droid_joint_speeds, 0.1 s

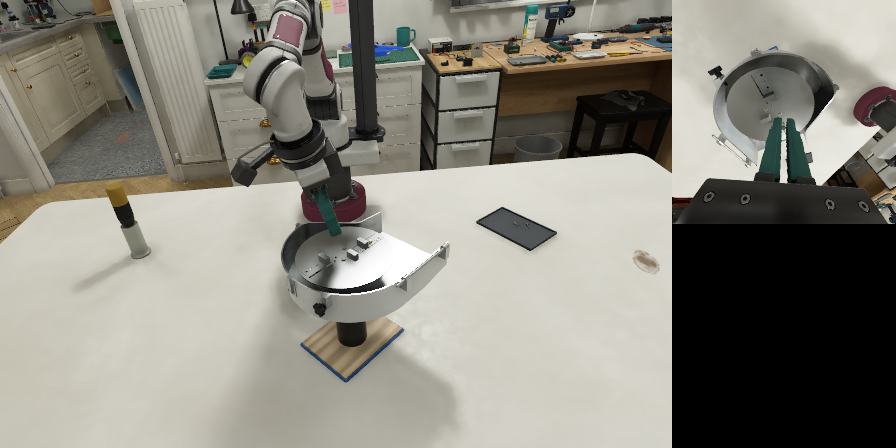R joints 3 40 62 -27 112 -145, 442 16 244, -21 18 -96, -95 -26 16, 6. Camera 993 50 613, -83 -4 -56, 1 100 -9

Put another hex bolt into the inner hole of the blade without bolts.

[0.27, 0.17, -0.16, 0.30, -0.28, -0.32, 1.00]
